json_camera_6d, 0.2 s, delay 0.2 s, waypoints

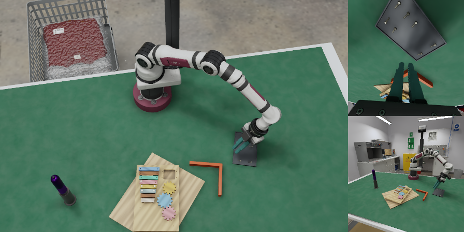R 249 130 1587, -40 55 73, 50 80 -33, 9. Camera 1504, -1 -50 -87
{"arm": {"position": [0.249, 0.130, 1.587], "rotation": [0.772, -0.230, 0.592, 0.496, 0.801, -0.335], "gripper": 0.009}}

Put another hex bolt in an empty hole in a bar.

{"arm": {"position": [0.273, 0.125, 1.596], "rotation": [0.903, -0.118, 0.414, 0.314, 0.838, -0.446], "gripper": 0.019}}
